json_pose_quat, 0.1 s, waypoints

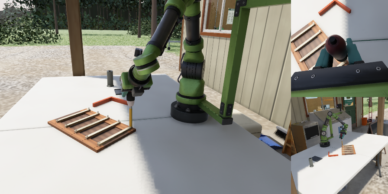R 286 83 153, 9 -78 -62, -99 -12 0, 34. Camera 393 787 382, -22 -92 -33, -97 22 2
{"arm": {"position": [0.286, 0.083, 0.153], "rotation": [0.290, 0.672, -0.598, 0.328], "gripper": 0.034}}

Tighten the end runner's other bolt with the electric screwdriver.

{"arm": {"position": [0.285, 0.083, 0.152], "rotation": [0.288, 0.673, -0.599, 0.325], "gripper": 0.025}}
